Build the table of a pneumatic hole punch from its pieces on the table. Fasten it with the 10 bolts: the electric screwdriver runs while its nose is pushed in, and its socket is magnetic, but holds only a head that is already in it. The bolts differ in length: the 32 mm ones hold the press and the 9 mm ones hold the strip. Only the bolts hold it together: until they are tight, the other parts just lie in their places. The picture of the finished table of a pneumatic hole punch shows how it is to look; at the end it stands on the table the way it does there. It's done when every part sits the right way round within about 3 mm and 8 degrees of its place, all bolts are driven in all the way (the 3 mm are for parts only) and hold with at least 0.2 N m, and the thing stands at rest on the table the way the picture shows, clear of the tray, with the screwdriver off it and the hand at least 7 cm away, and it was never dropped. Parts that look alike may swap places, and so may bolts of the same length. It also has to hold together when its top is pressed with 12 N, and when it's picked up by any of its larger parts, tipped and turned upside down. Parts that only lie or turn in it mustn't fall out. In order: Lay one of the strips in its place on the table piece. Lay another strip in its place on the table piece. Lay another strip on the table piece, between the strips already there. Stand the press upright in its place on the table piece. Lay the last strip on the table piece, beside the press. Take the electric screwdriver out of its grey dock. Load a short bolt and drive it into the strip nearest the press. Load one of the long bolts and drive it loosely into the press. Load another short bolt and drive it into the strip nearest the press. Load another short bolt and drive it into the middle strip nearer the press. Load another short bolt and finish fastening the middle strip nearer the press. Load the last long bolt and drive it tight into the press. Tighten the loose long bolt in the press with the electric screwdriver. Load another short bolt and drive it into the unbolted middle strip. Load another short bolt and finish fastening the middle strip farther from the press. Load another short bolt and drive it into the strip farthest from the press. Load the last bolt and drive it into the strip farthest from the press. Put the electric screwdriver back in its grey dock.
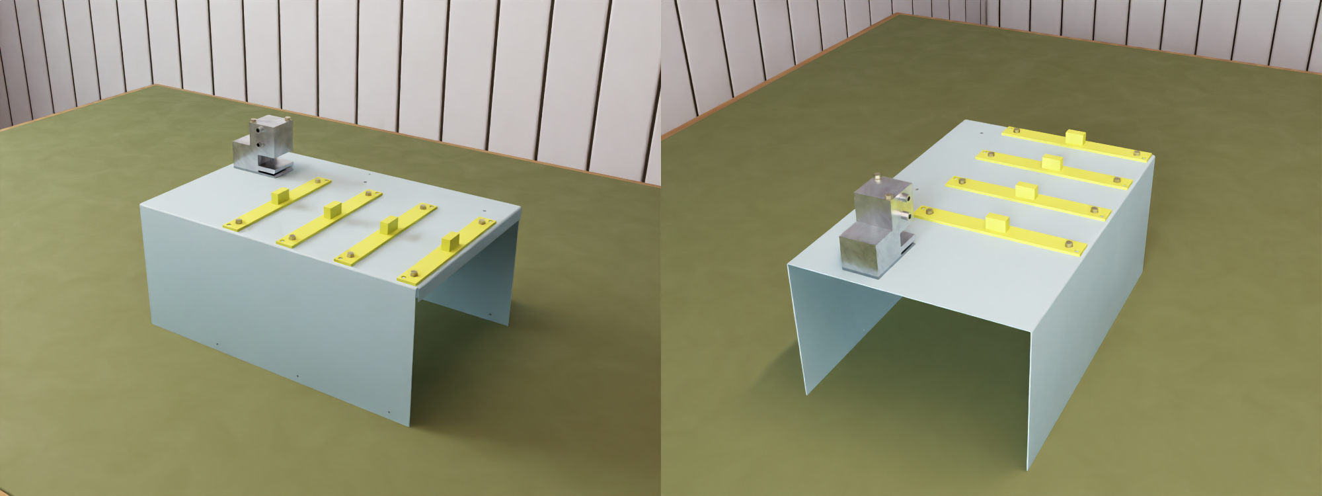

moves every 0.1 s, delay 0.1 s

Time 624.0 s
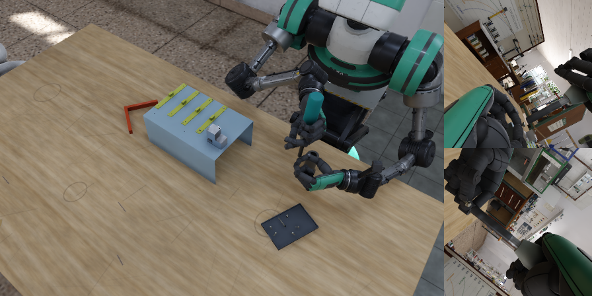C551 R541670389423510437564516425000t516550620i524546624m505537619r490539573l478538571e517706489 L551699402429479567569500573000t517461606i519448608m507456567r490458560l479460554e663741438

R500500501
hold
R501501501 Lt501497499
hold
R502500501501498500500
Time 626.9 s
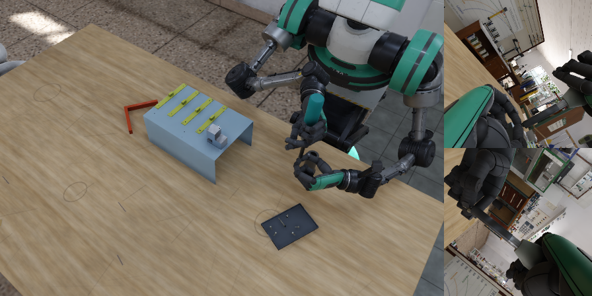C551 R541671390422511438563515424000t516550620i524546624m505537619r490539573l478538571e517706489 L551699402429479567569500573000t518461606i519448608m507456567r490458560l479460554e663741438

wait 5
Lm500500501
Lt500498499l500500501
Lr500500501
L500500500m500500501
L500502500
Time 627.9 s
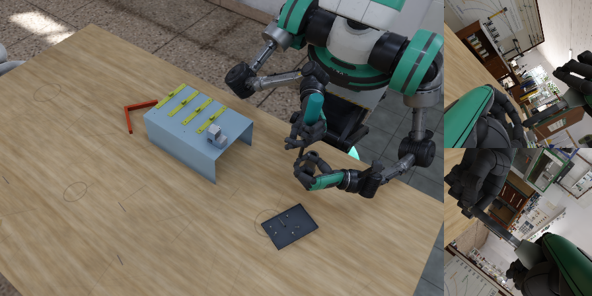C551 R541671390422510438563515424000t516550620i524546624m505537619r490539573l478538571e516706489 L551699402429479567569500573000t518461606i519448608m507456567r490459560l478459555e663741438

L501503500
L501505500m500500501
L501506500
L500506500
L500506500r500500501l501501501
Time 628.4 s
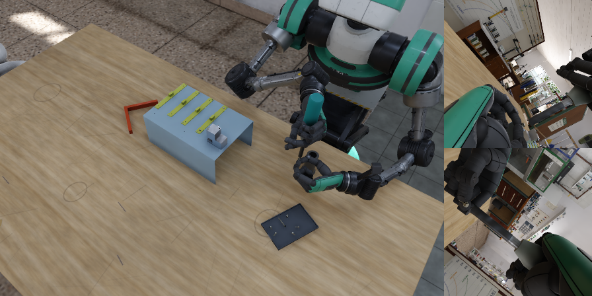C551 R541671390422510438563515424000t516550620i524546624m505537619r490539573l478538571e516706489 L551701402429479567569500573000t518461606i519448608m507456569r490459561l478459555e663741439

L500504501i500502499
hold
hold
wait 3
R501498501
R501497501
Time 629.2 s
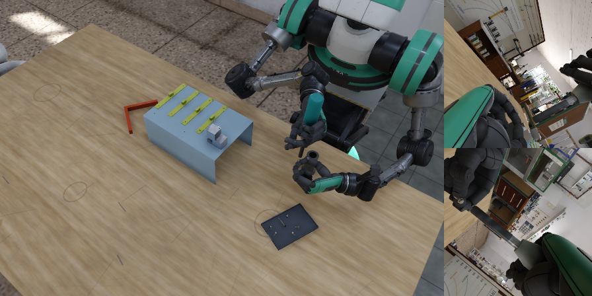C551 R541671390422510438563515424000t516550620i524546624m505537619r490539573l478538571e516706489 L551703402429479567569500573000t517461606i519448608m507456569r490459561l479460556e663742440

R501496500
R500495500e496493499
R500494500501499500500
R498493500501496500500
R497494500500494500500 L500498500
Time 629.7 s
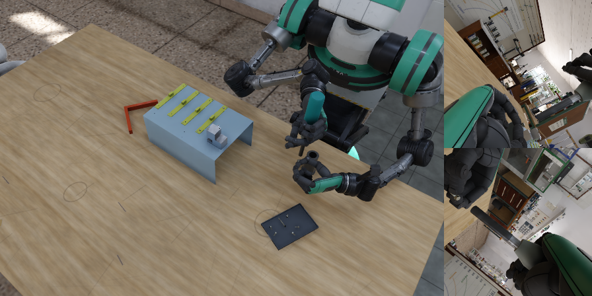C551 R541669390423510437564516425000t516550620i524546624m505537619r490539573l478538571e515704489 L551703402429479567569500573000t517461606i519448608m507456569r490459561l479460556e663742440

R498495501 L500495500
L500492500
L500490501
L500492501
L500495501
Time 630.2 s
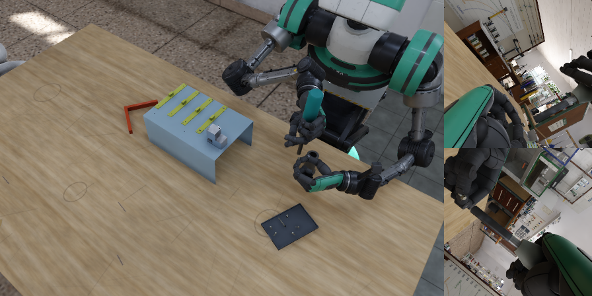C551 R541668390426510434567516428000t516550620i524546624m505537619r490539573l478538571e514704490 L551700402429479567569500573000t517461606i519448608m507456569r490459561l479460556e663741439

hold
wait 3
Lt501498498
Lr500500499
Lt501497498m500500499l500499499
hold
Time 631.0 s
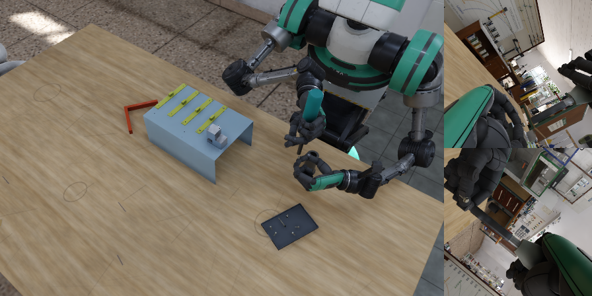C551 R541668390426510434567516427000t516550620i524546624m505537619r490539573l478538571e514704490 L551699402429479567569500573000t518461606i519448608m507456569r490459561l479460556e663741438

Lr500500499
hold
hold
Lm500500499
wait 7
Lt500497499
hold
hold
Li501503498
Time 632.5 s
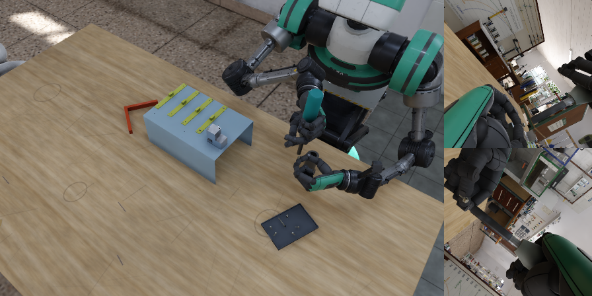C551 R541668390426510434567516427000t516550620i524546624m505537619r490539573l478538571e514704490 L551699402429479567569500573000t518461606i519448608m507456567r490459560l479460555e663741438

hold
hold
hold
hold
hold
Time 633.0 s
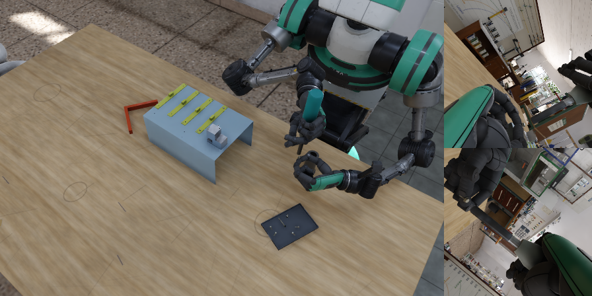C551 R541668390426510434567516427000t516550620i524546624m505537619r490539573l478538571e514704490 L551699402429479567569500573000t518461606i520448608m507456567r490459560l479460555e663741438

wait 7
Lt500497498
hold
hold
hold
Li500502499
R499500501500500499500
R496502504498503496500
